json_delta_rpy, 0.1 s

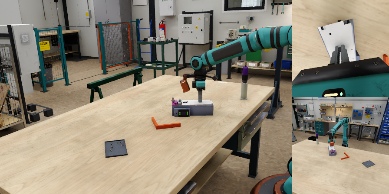R 624 -188 839, -2 0 -100, -38 92 1, 7. Base. Camera 182 1325 1361, 45 -84 -30, -89 -45 -5

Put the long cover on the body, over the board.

{"arm": {"grip": 0.21}}
